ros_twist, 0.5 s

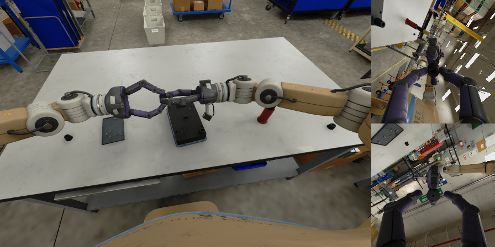R 419 0 273, 0 100 0, -86 0 51, 46, tips 0 -32 146, 0 31 147. L 417 14 273, 0 -100 0, 51 0 86, 20, tips 0 19 146, 0 -17 146. Base. Head -8 54. Camera 96 -11 586, 58 -9 -81, -15 -99 0

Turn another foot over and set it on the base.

right_twist: {linear: {x: 0.001, y: -0.035, z: 0.001}, angular: {x: 0.00, y: 0.00, z: 0.00}}
right_gripper: {position: 0.046}
right_thumb: {thumb_x: 0.000, thumb_y: 0.000, thumb_z: 0.000}
right_index: {index_x: 0.000, index_y: 0.000, index_z: 0.000}
left_twist: {linear: {x: 0.000, y: 0.000, z: 0.000}, angular: {x: 0.00, y: 0.00, z: 0.00}}
left_gripper: {position: 0.005}
left_thumb: {thumb_x: 0.000, thumb_y: 0.000, thumb_z: 0.000}
left_index: {index_x: 0.000, index_y: 0.000, index_z: 0.000}
cmd_vel: {linear: {x: 0.000, y: 0.000}, angular: {z: 0.000}}
head: {pan: 0.00, tilt: 0.00}
